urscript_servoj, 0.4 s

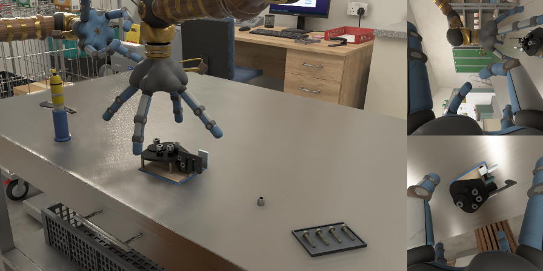R joints 39 59 -112 106 54 -79 -123, 529 -68 107, -1 0 -100, -95 -32 1, 195, tips 0 -110 179, 146 0 158, 0 110 179, -146 0 158. L joints 70 29 -78 82 119 -85 -46, 611 143 300, 0 -100 0, -71 0 -71, 29, tips 0 24 163, 143 0 160, 0 -24 163, -140 0 163. Torso joints 513. Base. Camera -150 -767 488, 71 59 -37, 64 -77 1
servoj([0.6873, 1.0362, -1.9595, 1.8420, 0.9504, -1.3872, -2.1508]) # right
rq_move(0) # right
set_thumb([0.000, -0.110, 0.179]) # right
set_index([0.146, 0.000, 0.158]) # right
set_middle([0.000, 0.110, 0.179]) # right
set_ring([-0.146, 0.000, 0.158]) # right
servoj([1.2285, 0.5124, -1.3596, 1.4348, 2.0721, -1.4797, -0.8050]) # left
rq_move(217) # left
set_thumb([0.000, 0.024, 0.163]) # left
set_index([0.143, 0.000, 0.160]) # left
set_middle([0.000, -0.024, 0.163]) # left
set_ring([-0.140, 0.000, 0.163]) # left
set_torso([0.513])
set_base([0.000, 0.000, 0.0000])

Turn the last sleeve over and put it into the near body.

servoj([0.7097, 1.0387, -1.9392, 1.8739, 0.9568, -1.4205, -2.0804]) # right
rq_move(13) # right
set_thumb([0.000, -0.101, 0.179]) # right
set_middle([0.000, 0.102, 0.179]) # right
set_ring([-0.145, 0.000, 0.158]) # right
servoj([1.2290, 0.5127, -1.3602, 1.4356, 2.0717, -1.4794, -0.8027]) # left
set_index([0.147, 0.000, 0.156]) # left
set_ring([-0.146, 0.000, 0.157]) # left
set_base([0.000, 0.000, 0.0002])
